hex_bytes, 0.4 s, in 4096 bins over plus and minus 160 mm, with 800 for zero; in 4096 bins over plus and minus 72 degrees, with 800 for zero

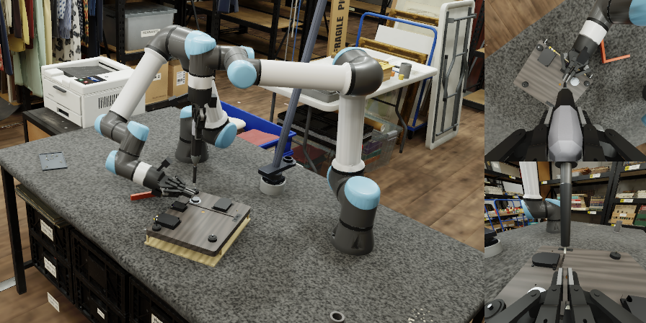R -108 915 1571, 95 23 -23, -24 -1 -97, 6. L -85 676 1566, -1 100 0, -25 0 97, 32. Camera 1032, 4 44 90, 100 -9 0

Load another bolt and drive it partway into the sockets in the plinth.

7D980276C800800800E868187F58118008007F2BCF
